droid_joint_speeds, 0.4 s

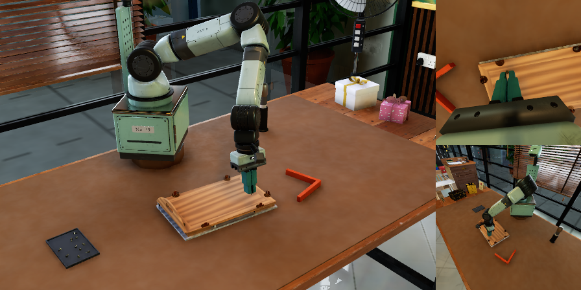R joints -3 65 -52 112 -98 -43 -48, 371 -311 80, 7 -9 -99, -78 -62 0, 6. Camera 485 -1601 875, -14 88 -45, 99 15 -2

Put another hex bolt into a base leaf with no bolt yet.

[-0.02, 0.13, 0.09, -0.15, 0.06, 0.07, 0.13, 0.96]
